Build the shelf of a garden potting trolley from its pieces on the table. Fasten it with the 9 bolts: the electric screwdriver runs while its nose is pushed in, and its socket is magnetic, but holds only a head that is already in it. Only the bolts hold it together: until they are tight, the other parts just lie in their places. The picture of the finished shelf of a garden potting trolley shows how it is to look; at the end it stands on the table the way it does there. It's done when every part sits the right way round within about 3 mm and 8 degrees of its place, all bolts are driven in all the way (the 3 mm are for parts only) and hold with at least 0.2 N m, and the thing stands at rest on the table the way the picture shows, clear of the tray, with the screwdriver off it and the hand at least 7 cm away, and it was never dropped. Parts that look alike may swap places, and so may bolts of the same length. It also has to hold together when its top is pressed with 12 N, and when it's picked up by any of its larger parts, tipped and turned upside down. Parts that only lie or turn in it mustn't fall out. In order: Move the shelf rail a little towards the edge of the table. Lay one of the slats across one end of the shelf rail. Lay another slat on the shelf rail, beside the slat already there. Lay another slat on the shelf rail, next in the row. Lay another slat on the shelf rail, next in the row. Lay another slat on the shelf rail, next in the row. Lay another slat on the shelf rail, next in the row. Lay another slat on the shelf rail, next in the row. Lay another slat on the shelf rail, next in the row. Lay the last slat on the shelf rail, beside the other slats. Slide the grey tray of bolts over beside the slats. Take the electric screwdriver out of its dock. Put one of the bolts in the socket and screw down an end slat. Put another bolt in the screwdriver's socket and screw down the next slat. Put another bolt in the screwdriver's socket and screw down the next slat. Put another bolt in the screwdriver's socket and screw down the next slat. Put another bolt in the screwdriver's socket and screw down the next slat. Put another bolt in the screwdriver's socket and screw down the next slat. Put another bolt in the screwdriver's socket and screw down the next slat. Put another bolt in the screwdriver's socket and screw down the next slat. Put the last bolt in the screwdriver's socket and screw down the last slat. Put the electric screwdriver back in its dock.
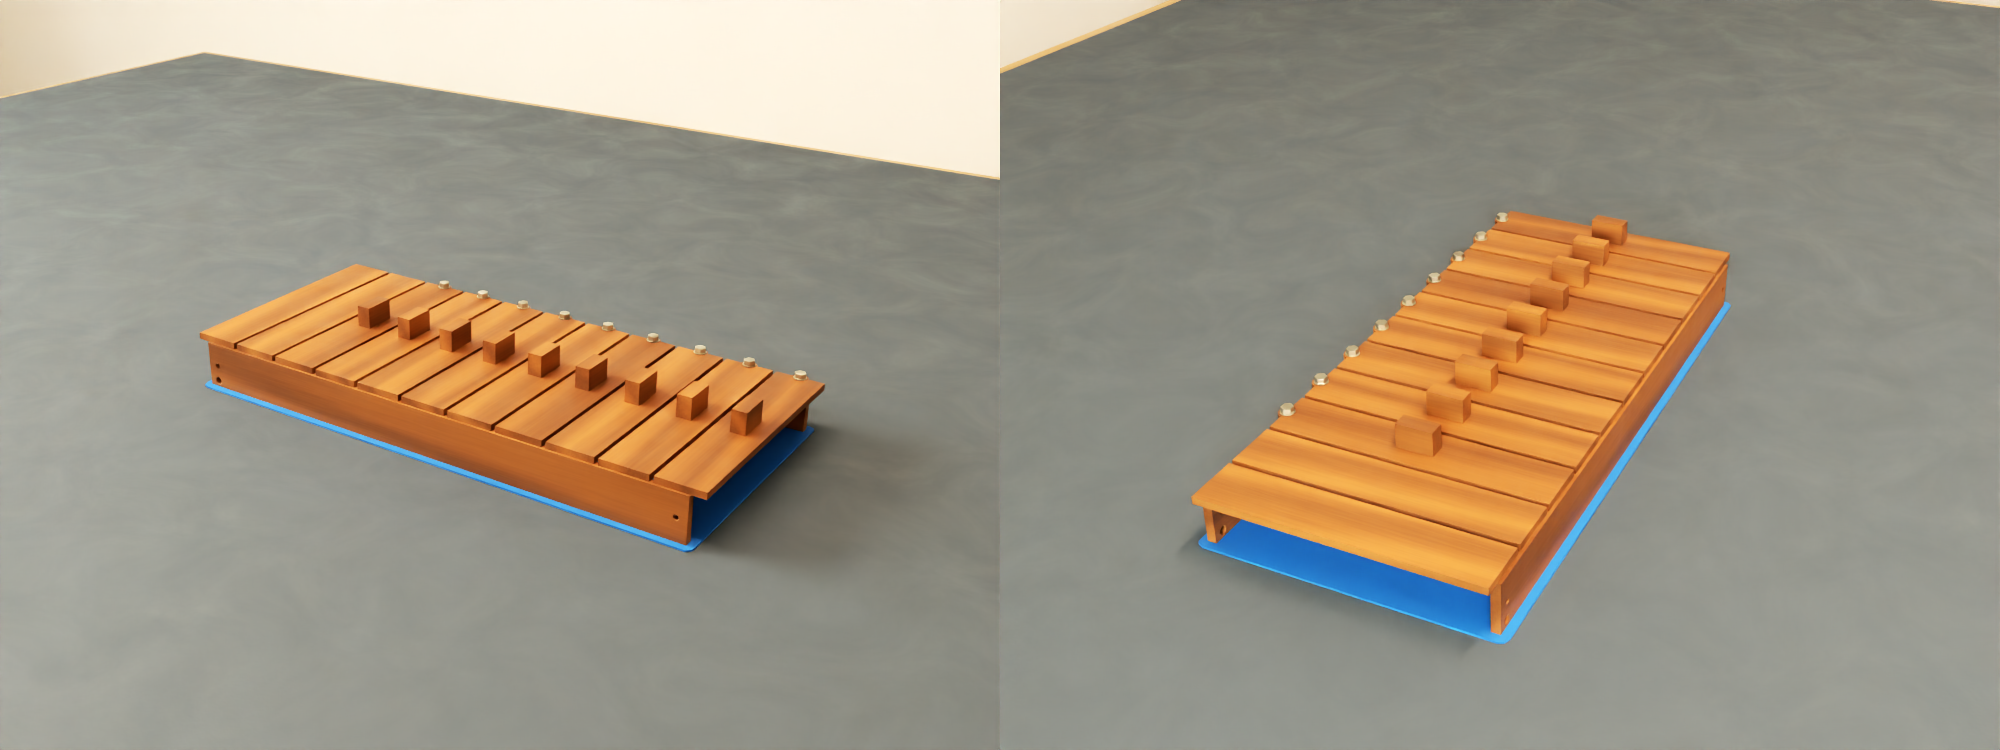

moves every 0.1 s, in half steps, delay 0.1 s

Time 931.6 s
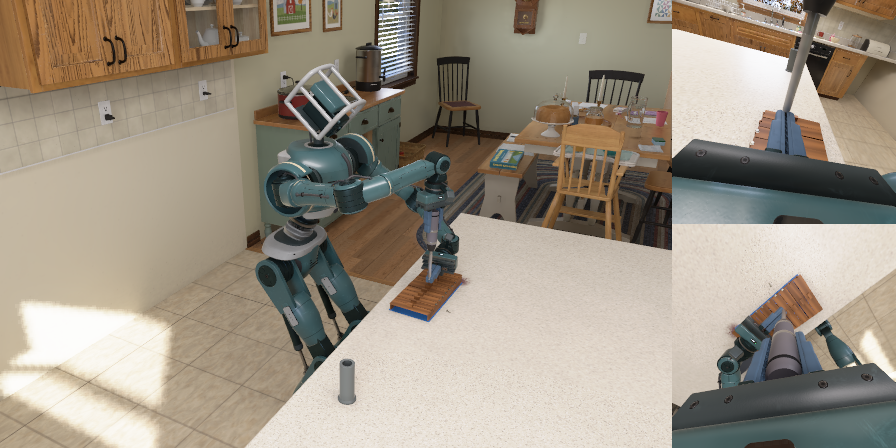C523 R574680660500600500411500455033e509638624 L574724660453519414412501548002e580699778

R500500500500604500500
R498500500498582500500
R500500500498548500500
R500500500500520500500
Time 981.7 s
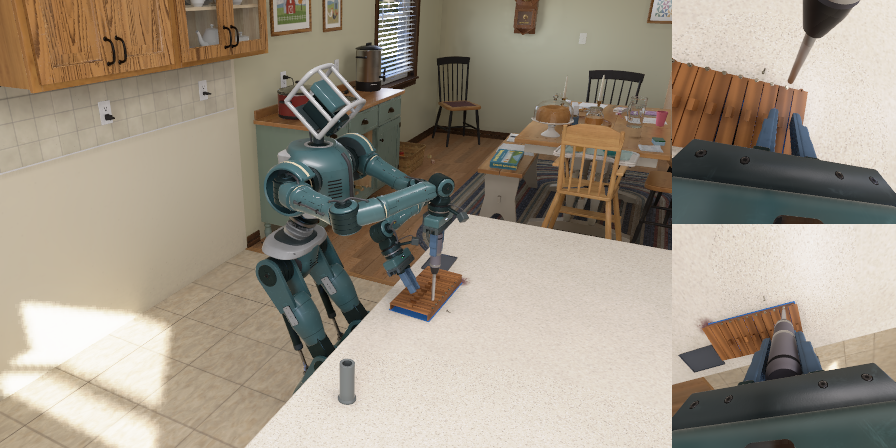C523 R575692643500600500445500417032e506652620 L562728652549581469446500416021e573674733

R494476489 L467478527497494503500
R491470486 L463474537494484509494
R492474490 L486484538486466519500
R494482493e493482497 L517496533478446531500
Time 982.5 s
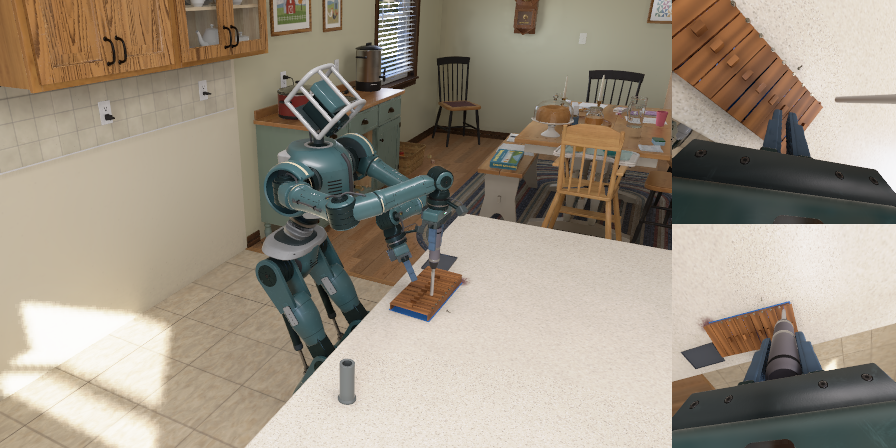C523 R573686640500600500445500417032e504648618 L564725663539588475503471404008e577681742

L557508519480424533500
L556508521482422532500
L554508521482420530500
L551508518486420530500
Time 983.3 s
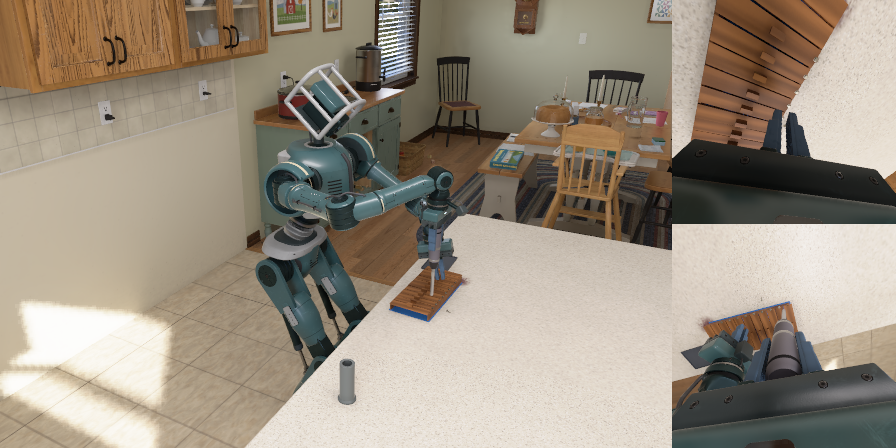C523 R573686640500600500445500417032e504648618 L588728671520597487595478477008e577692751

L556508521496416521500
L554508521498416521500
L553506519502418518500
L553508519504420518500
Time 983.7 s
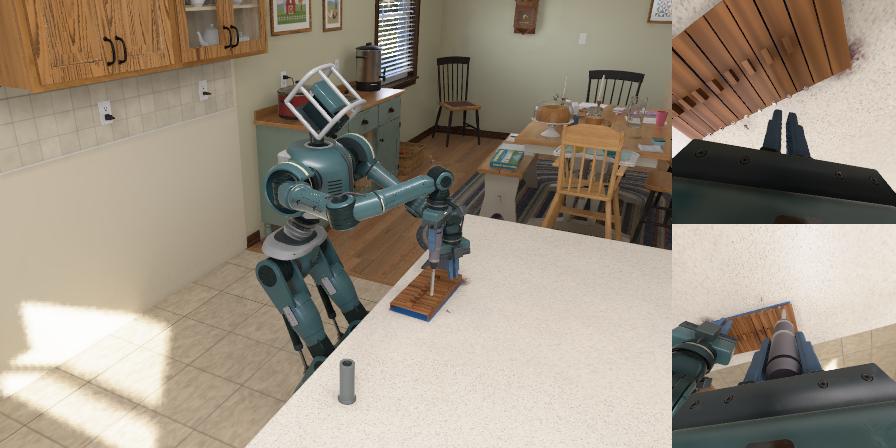C523 R573686640500600500445500417032e504648618 L599730676509599494593493537008e576692751

L546510517505428515500
L538512514504442509500
L520514508503466503500
L507516505
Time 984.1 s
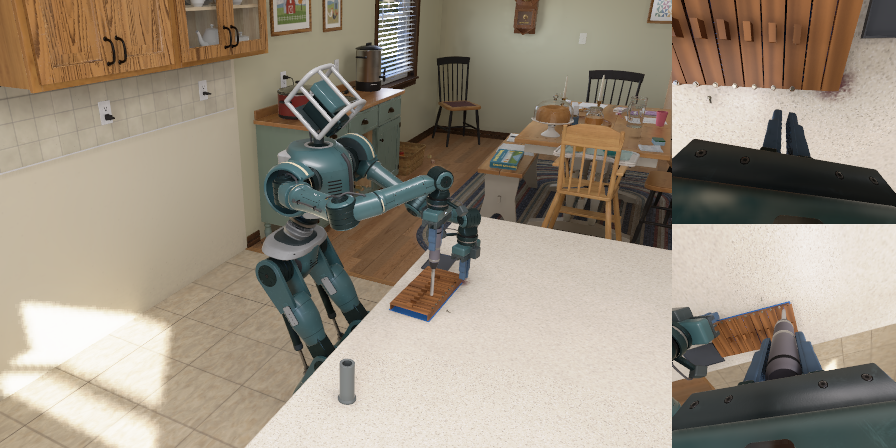C523 R573686640500600500445500417032e504648618 L608732680501600500565499576008e576690747

hold
hold
L500500500
hold
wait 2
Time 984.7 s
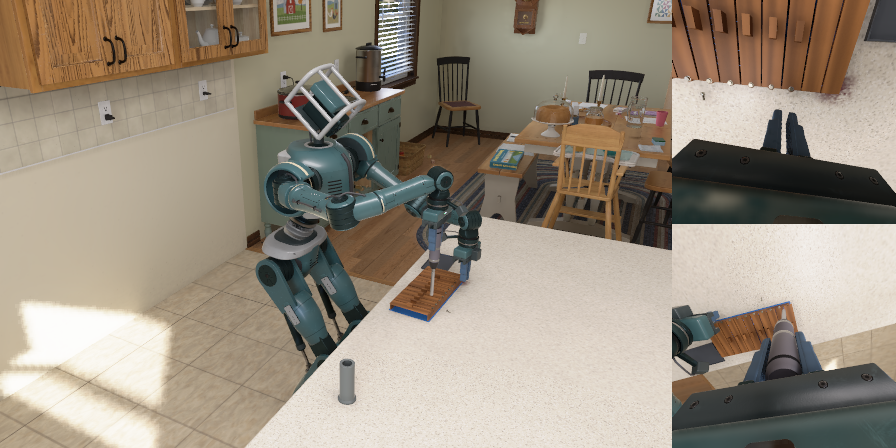C523 R573686640500600500445500417032e504648618 L609734680501600500564499577008e575690747

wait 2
B500498500
B500492500
B500485500
B500478500
B500473500
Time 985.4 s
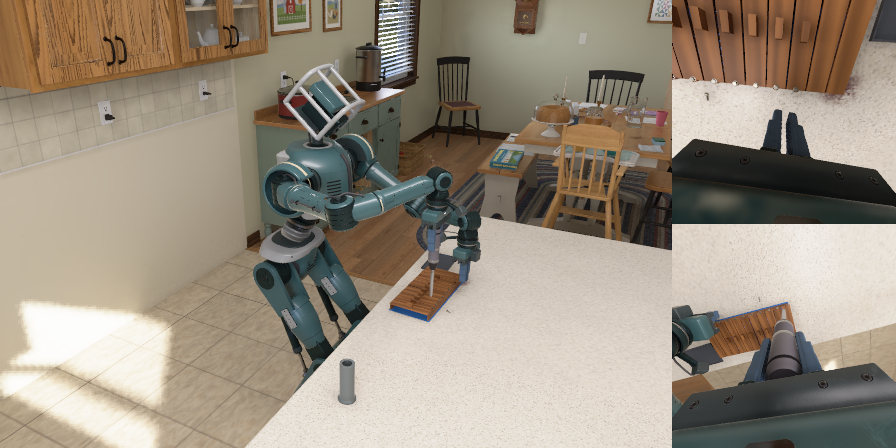C523 R572686638500600500445500417032e502648616 L607734678501600500564499577008e574690744

B500469500
B500466500
B500464500
B500465500
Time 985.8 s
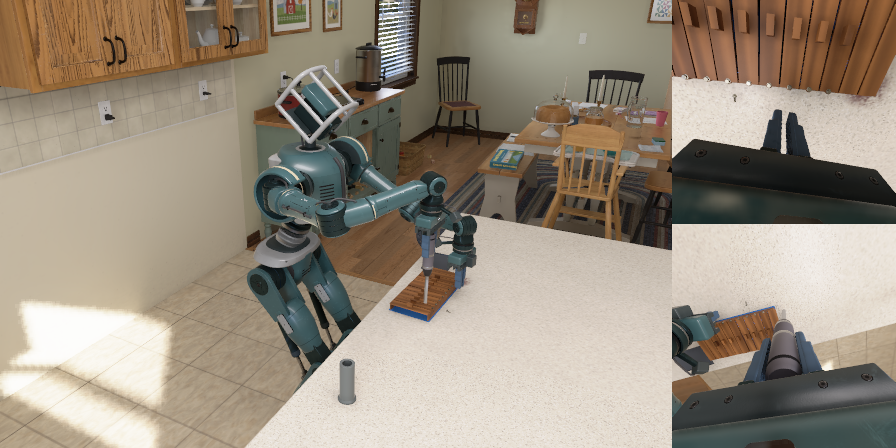C523 R565686627500600500445500417032e496648605 L601734667501600500564499577008e568690733

B500468500
B500471501
B500476501
B500482500
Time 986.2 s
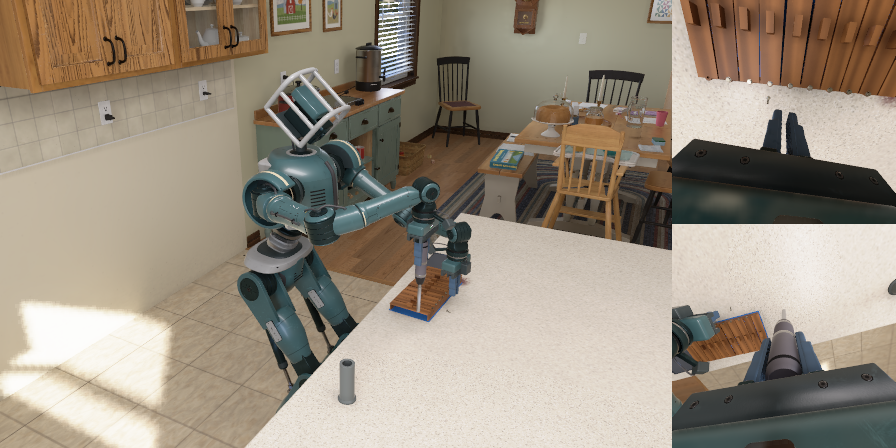C523 R559686615500600500445500417032e489648593 L594734655501600501564499577008e561690721

B500489499
hold
hold
hold
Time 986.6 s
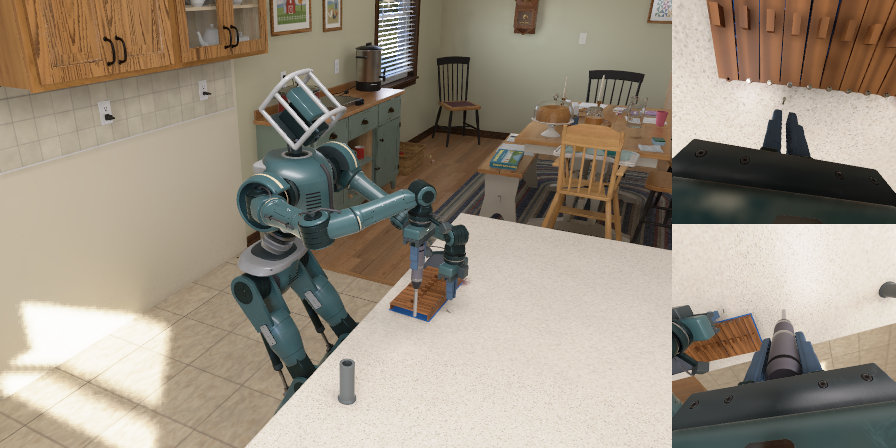C523 R556686610500600500445500417032e486648588 L591734650501600501564499577008e558690717

hold
hold
hold
hold
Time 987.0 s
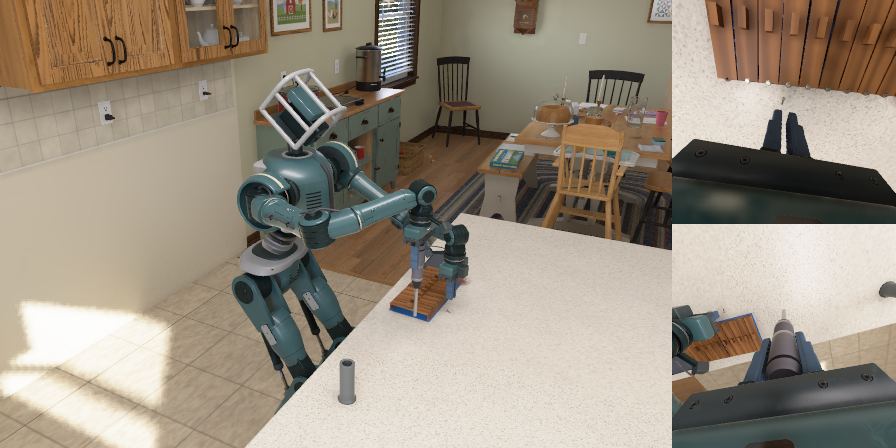C523 R556686610500600500445500417032e487648589 L592734650501600500564499577008e558690717

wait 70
L500506500
L502514500
L502526498
L501536496
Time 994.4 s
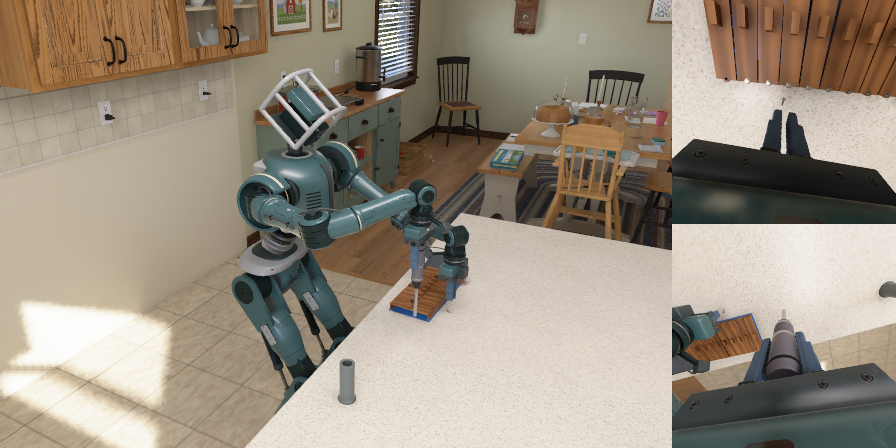C523 R556686610500600500445500417032e487648588 L592735650501600500564499577008e558691717

L501542496
L501542496
L502534498
L500524498
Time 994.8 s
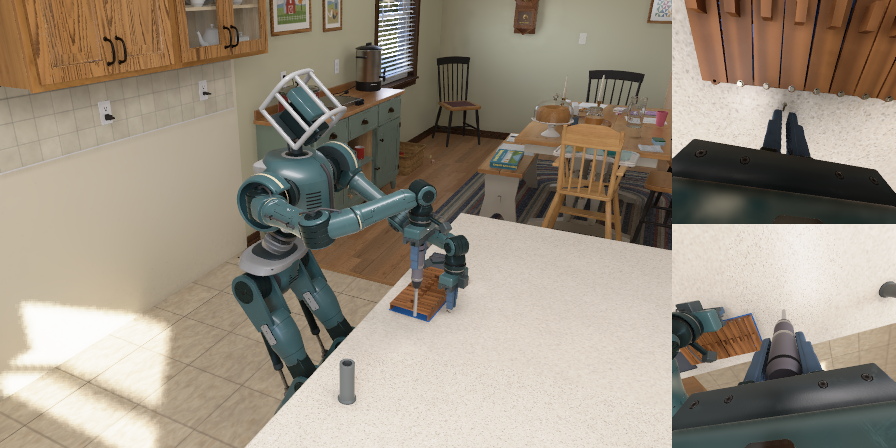C523 R556686610500600500445500417032e487648588 L592743649501600501564499577008e556692715

L500514500
L500510500
hold
hold
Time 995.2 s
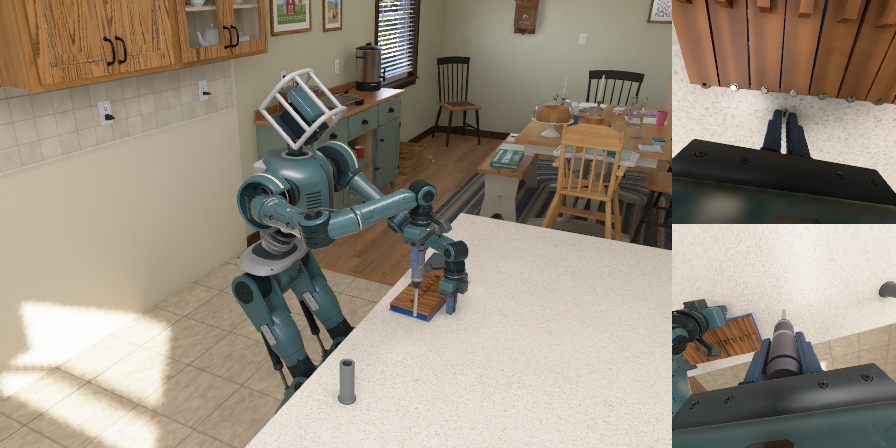C523 R556686610500600500445500417032e487648588 L592747649501600500564499577008e555693715

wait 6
L500500500500500500492
hold
hold
hold
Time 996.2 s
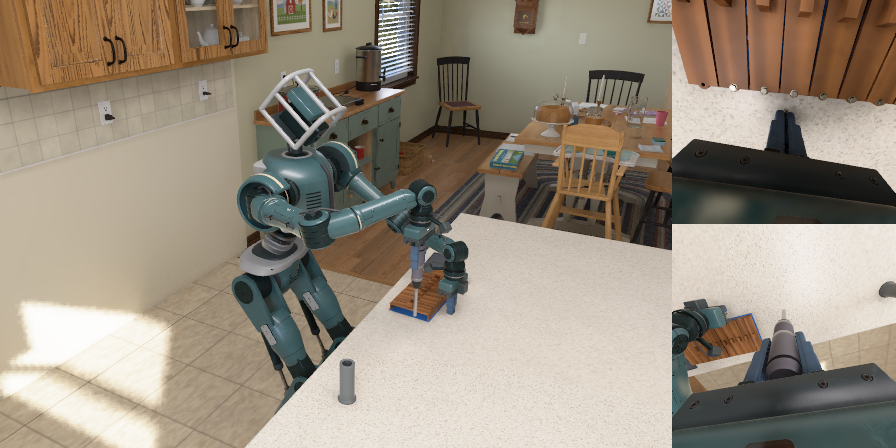C523 R556686610500600500445500417032e487648588 L592747649501600501564499577002e555693715

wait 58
R500496500 L500496500
R500488502 L500486500
R502478508e501478504 L498472500498498502500
R505468522 L497450503491488506500
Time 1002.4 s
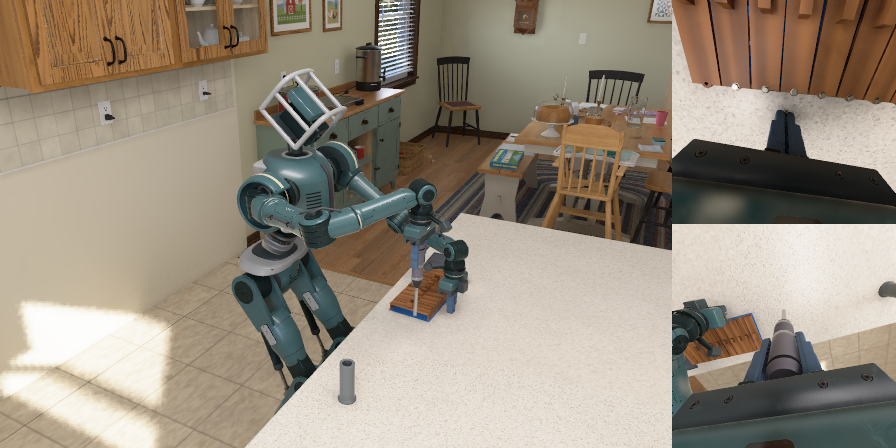C523 R556684610500600500445500417032e487647589 L592745649501600500564499577002e556693715

R512468536e518470517 L491438506484474512500
R517476552 L486446509474458520500
R518486557 L482462512467446529500
R517494562 L479476515467442536500
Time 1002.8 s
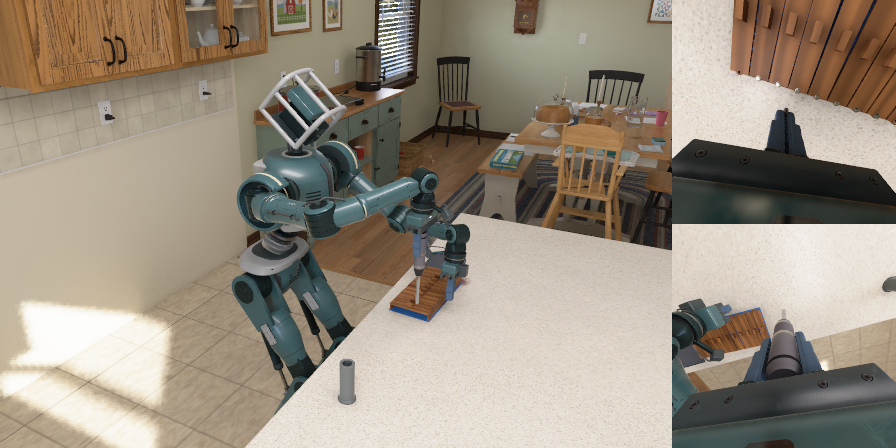C523 R558679619500600500445500417032e490642592 L590734650492599485545517588002e557695721

R517496562 L479482515468442542500
R517496562 L477488515471444545500
R519494561 L479490517472446549500
R518494564 L477490515473446555500
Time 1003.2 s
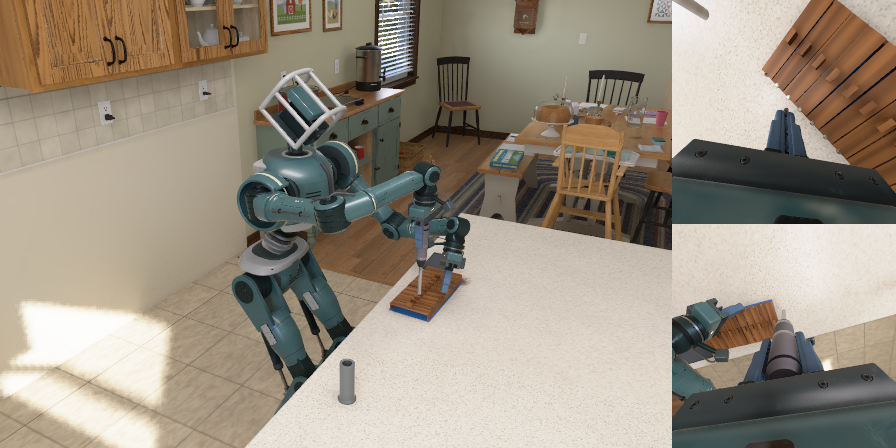C523 R562679632500600500445500417032e497641598 L585731654476587457497544590002e553706731

R517494562 L477488515476448562500
R517496562 L477486515478452568500
R517496560 L479486517480458568500
R516496558 L481488516483466565500
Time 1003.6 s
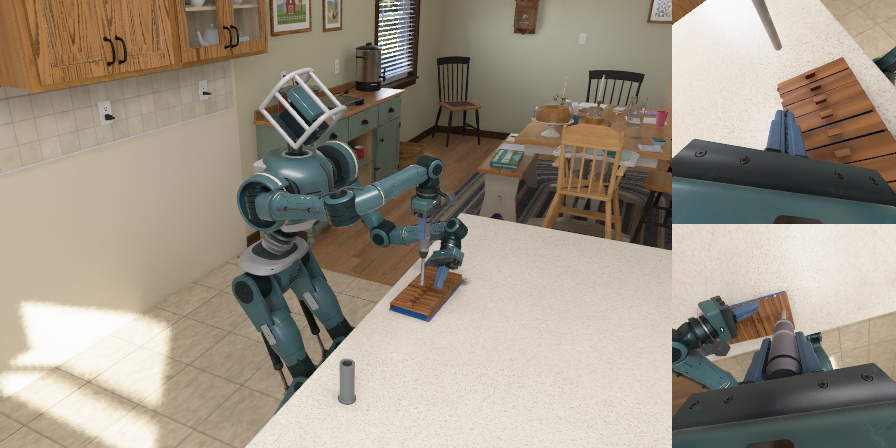C523 R566678645500600500445500417032e503640605 L580728657463562431445545571002e543716736

R513496550 L481490514486474560500
R510496537 L482490512487478556500
R507496523 L481490508489482553500e470520502
L478488501491486553500
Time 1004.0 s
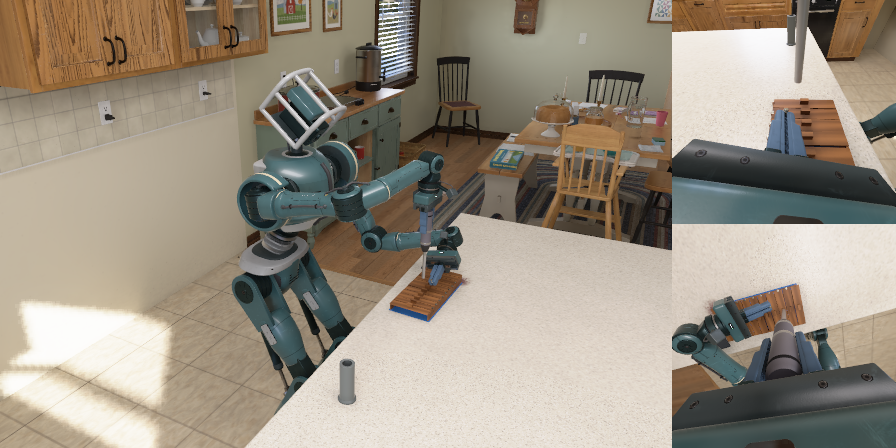C523 R568678654500600500445500417032e508639612 L576726660456536418418521553002e535721736

L476488491492490547500
L477490476494496528500
L482496471
L486498474
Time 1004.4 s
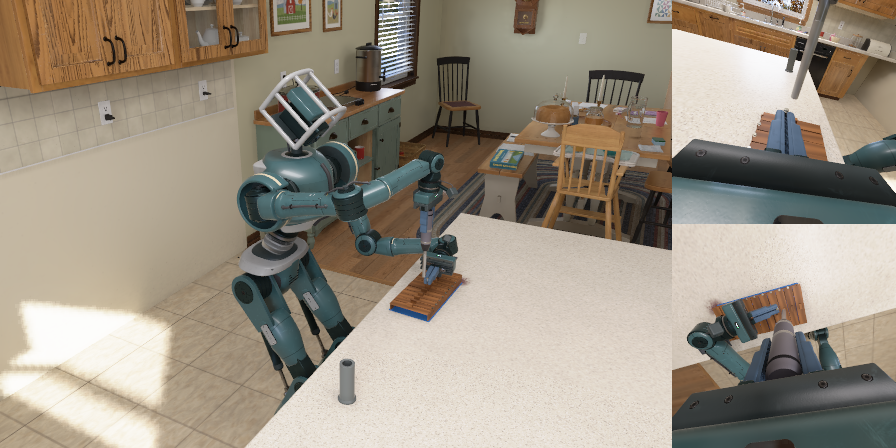C523 R568677655500600500445500417032e508639613 L572724657453519414412501548002e529724734

L491498486
hold
L500500498
hold
hold
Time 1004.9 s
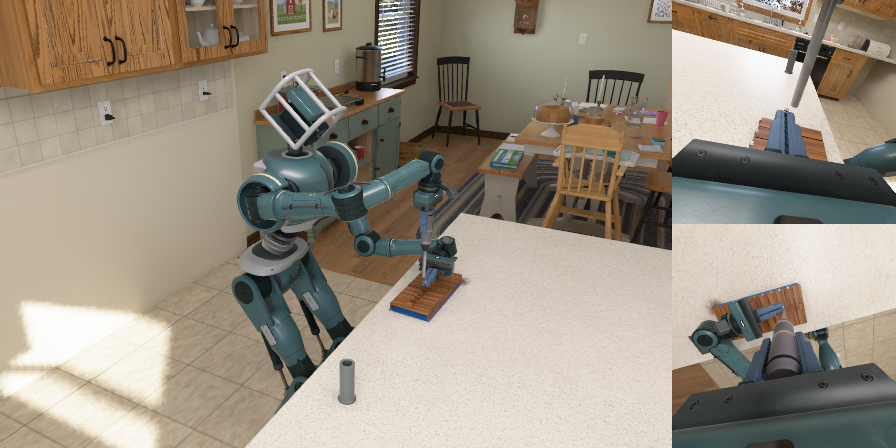C523 R568678655500600500445500417032e508639613 L570724654453519414412501548002e528724732

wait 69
R502500500
R507502496
R509504496
R509506494
R505506497500498500500
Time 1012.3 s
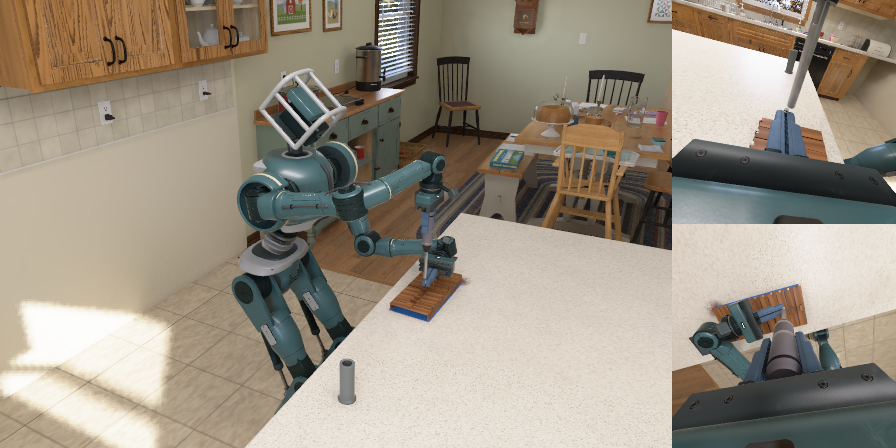C523 R570678654500600500445500417032e509639614 L570724654453519414412501548002e528723732

R502504498
hold
R500500502
R500498502
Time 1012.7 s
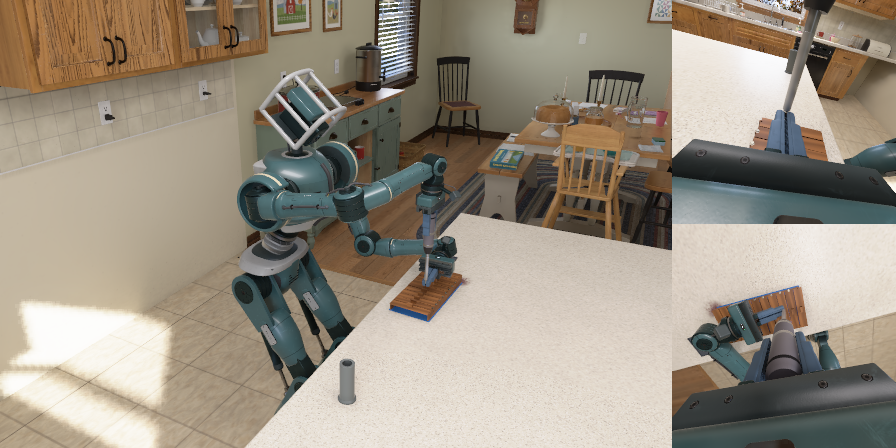C523 R570680654500600500445500416032e509640614 L570724654453519414412501548002e528723732

R498498502
R496498499
R497498497
R502498498
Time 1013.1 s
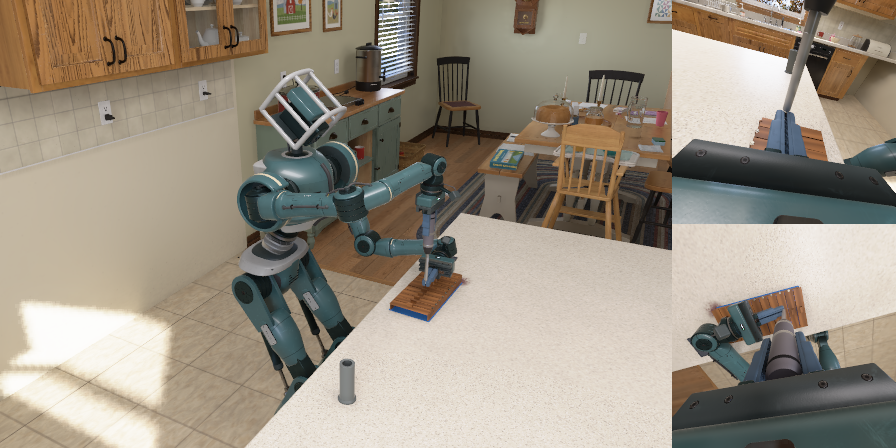C523 R570680654500600500445500416032e509640614 L570724654453519414412501548002e528723732

hold
R502498502
R500498500
R498498500500528500500
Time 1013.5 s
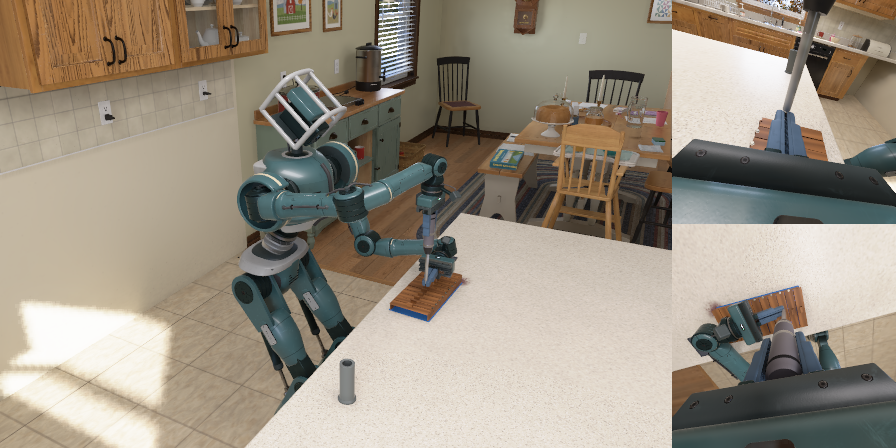C523 R570680654499600500445500416032e509640614 L570724654453519414412501548002e528723732

R498498502500568500500
R500498502500596500500
R500498502500604500500
R500498500500606500500
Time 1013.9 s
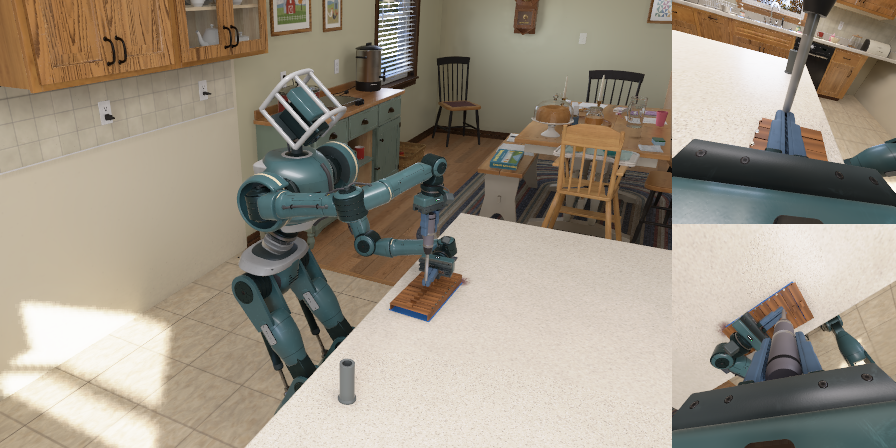C523 R570680654500600500417500445032e509639614 L570724654453519414412501548002e528723732

R500498500500606500500
R500498500500584500500
R500498500500552500500
R500498500500524500500
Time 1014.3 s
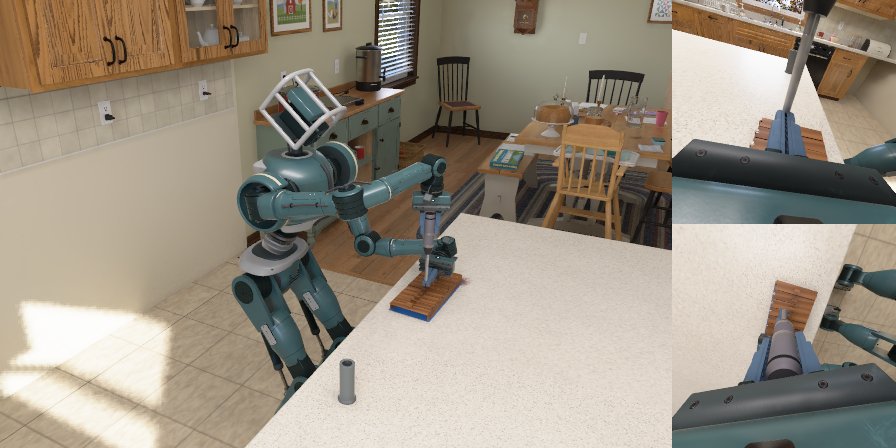C523 R570680654500600500401500513032e508638614 L570724654453519414412501548001e528723732

hold
hold
hold
hold
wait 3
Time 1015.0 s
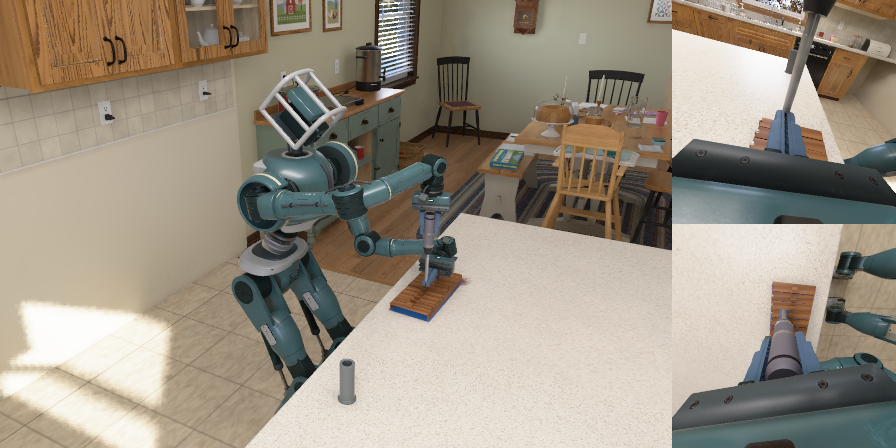C523 R570680654500600500403499523032e508638614 L570724654453519414412501548002e528723732

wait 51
L500500500500500500515
L500500500500500500510
hold
hold
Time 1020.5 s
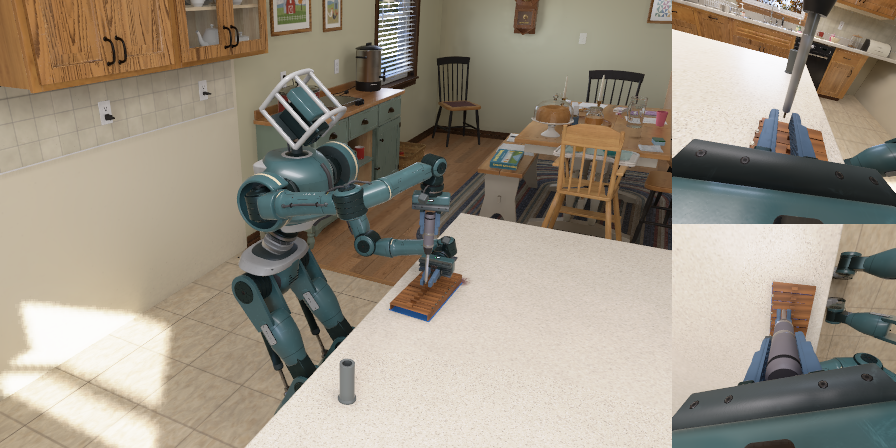C523 R571680654500600500403500523032e508638614 L570724654453519414412501548012e528723732

hold
R498498498 L501500504
R497498495 L502498508
R494498489500498500500 L507496513499500494500
R490498484500494500500 L510496516497500486500
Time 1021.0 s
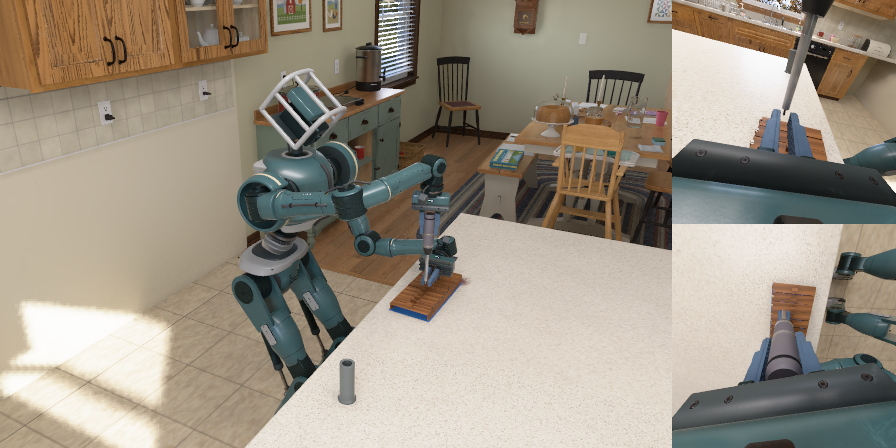C523 R570680653500600500403500523032e508638613 L571724655453520414412501548012e528724733

R492502479500482500500 L507498515492504471500
R495508478500468500500 L500500510488508453500
R498512482500458500500 L497502503488510443500
R501514485500456500500 L494504499487510441500
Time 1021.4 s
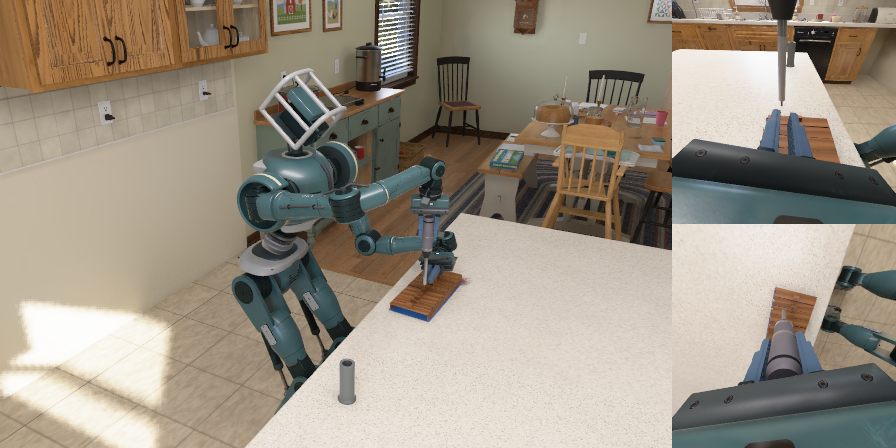C523 R569681649500600500400500507032e506639610 L572723658456526414418526550012e529724736

R501514485500456500500 L493506495487512439500
R501514485500456500500 L491506494486516435504
R501514485500458500500 L491504494488518433500
R503514485500458500500 L491504494487520431497
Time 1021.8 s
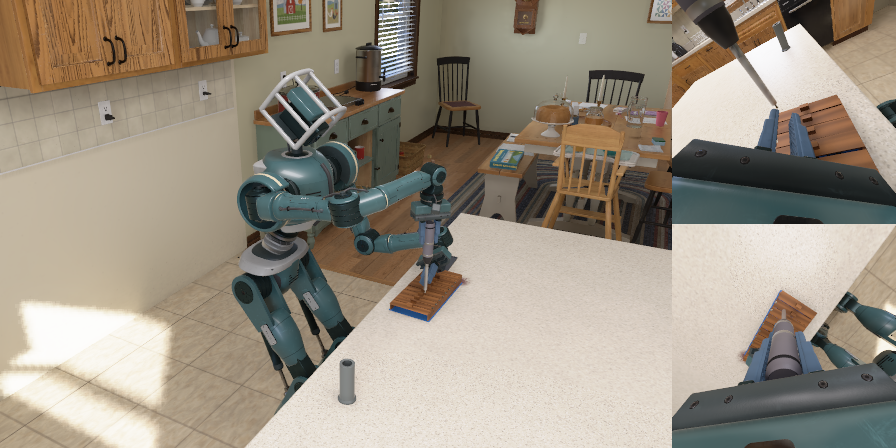C523 R569685646500600500403500475032e506641608 L570725657462537415443563553016e528725739

R503512483500456500500 L491504496489524429500
R501510484500456500500 L491504496489524431500
R501512485500458498500 L491504494491526430500
R501514487500458498500 L491506494493528430500
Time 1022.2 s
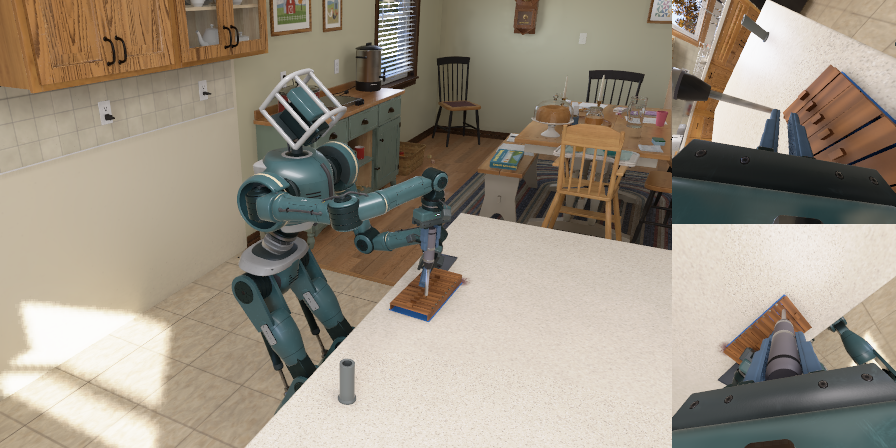C523 R569688643499600500416500446032e505643607 L569726656471549418491584553013e529725743

R501514487500456500500 L492504493493530430500
R501514485500456500500 L493504495496532431504e511496514
R501518487500464500500 L493504495498534433500
R502522489500472500500 L492502493500536433500
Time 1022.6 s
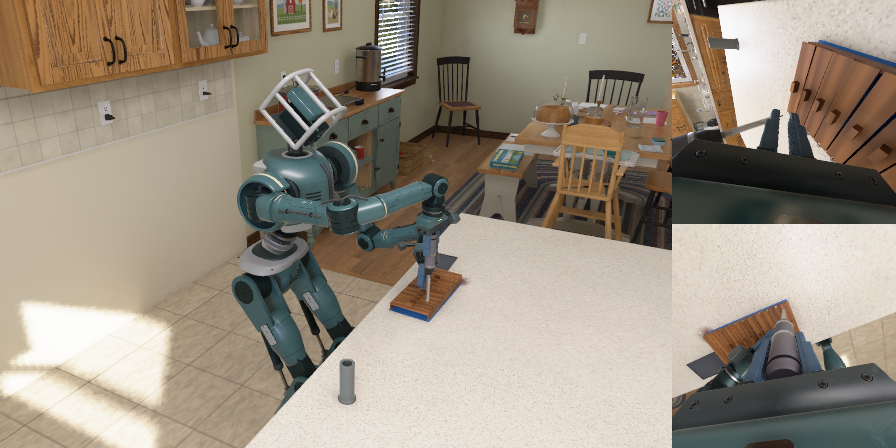C523 R570691640500600500436500423032e504645605 L567726654480559422544577547017e531725747

R501520494500482500500 L493502495500536434500
R502512498 L491504496501538436500
R500504500 L491504496505540436500
R500500502 L491504494507540437500
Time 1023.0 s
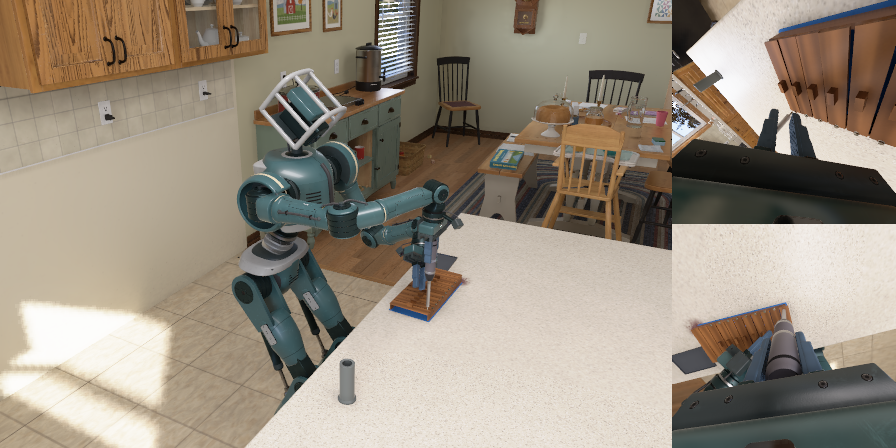C523 R570695639500600500445500416032e504648605 L565727653490567427585544529017e535723751

L491504496507542439503
L491502496507544439500
L493502495510544441500
L493502495512544440496
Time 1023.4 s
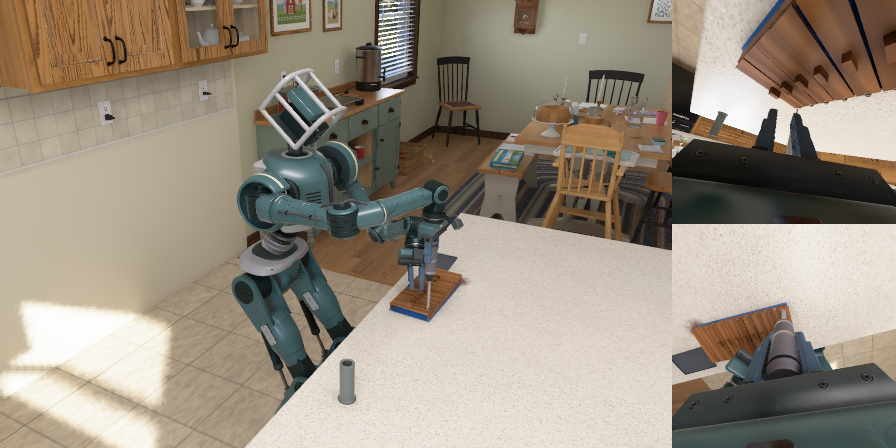C523 R570695639500600500445500416032e504648605 L564727652501574433600500501020e541719753

L493502495514546442500
L491502496517546443500
L493502495519548445500
L493502495521548444500
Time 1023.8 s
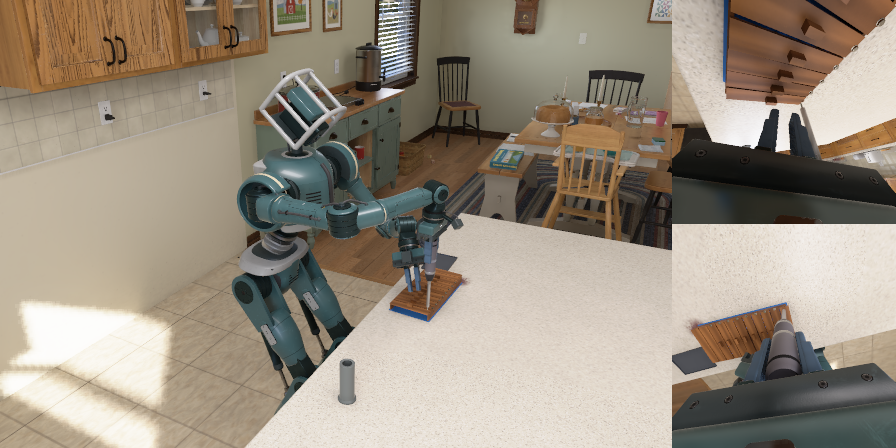C523 R570695639500600500445500416032e504648605 L562728650512579440587462467016e548714753

L493500495524548448500
L493500495524548450500
L493500495526550449500
L491502496526550451504
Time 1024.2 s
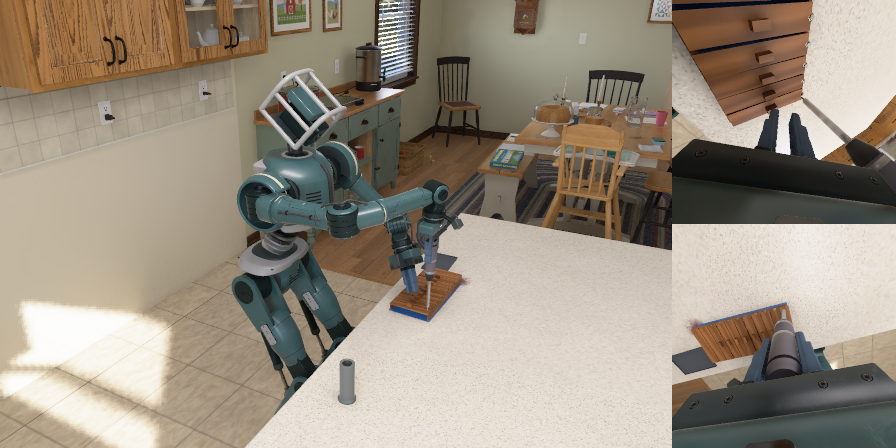C523 R570695639500600500445500417032e504648605 L560728649522582448550444434016e555708749

L491500496529550453500
L493500495531548454497
L495500495532546456500
L495502495531542463500
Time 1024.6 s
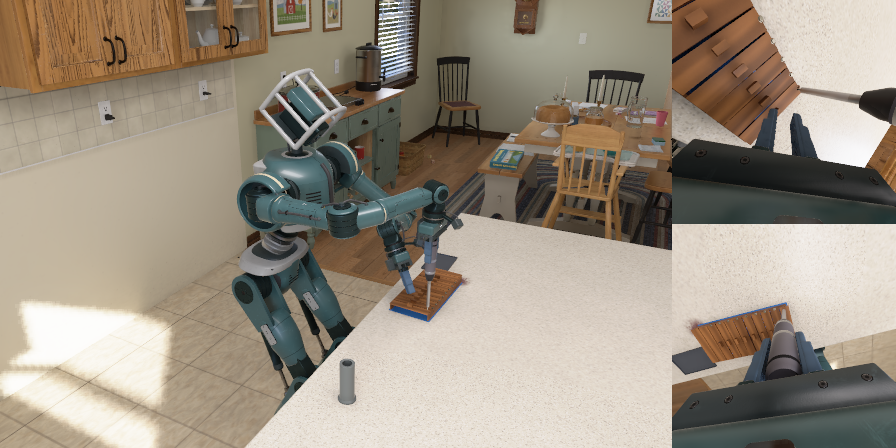C523 R570695639500600500445500417032e504648605 L558728648534583456503453412017e561701743

L493502495529540465500
L493502497530540467500
L495504497530540469500
L499508494532538469500
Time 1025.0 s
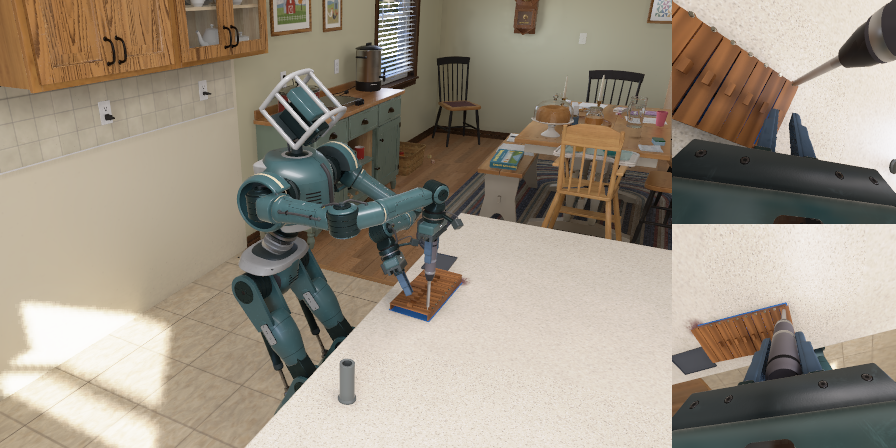C523 R570695639500600500445500417032e504648605 L557729647543583463466477409017e564694736

L503516493527532474504
L507524492519522484500
L507524494511510494500
L505518497503504497497
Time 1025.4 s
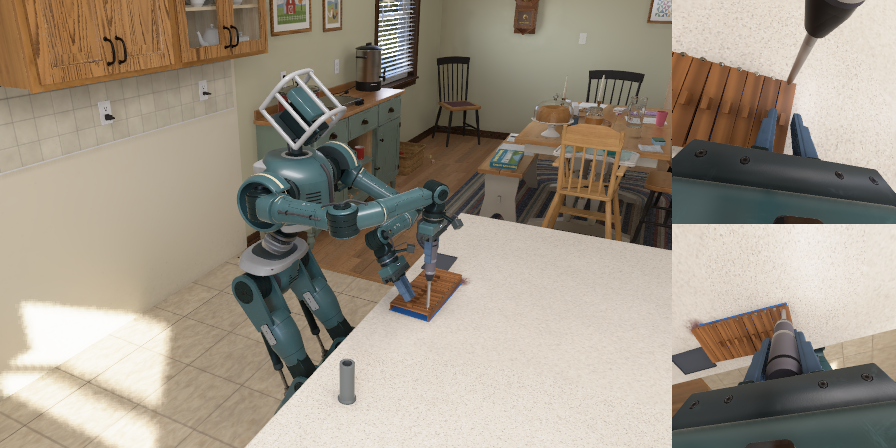C523 R570695639500600500445500417032e504648605 L558733646549582468446499416021e565689731

L503510497
L502504500
hold
hold
hold
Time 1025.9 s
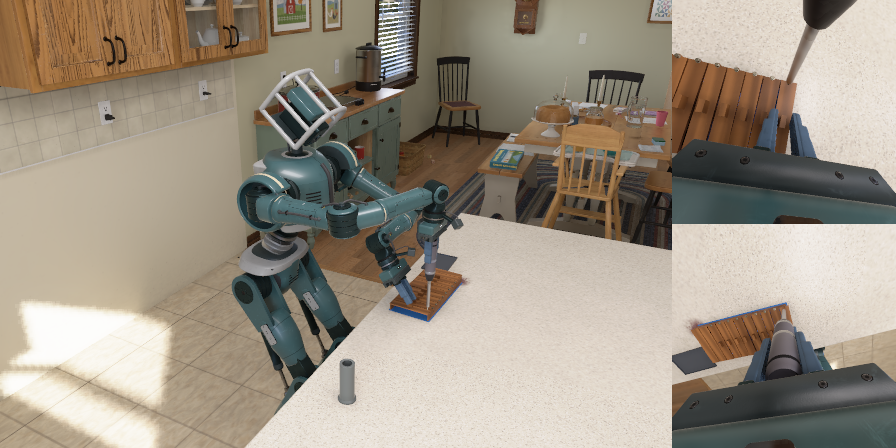C523 R570695639500600500445500417032e504648605 L558735646549581469446500416018e565690730

hold
hold
hold
hold
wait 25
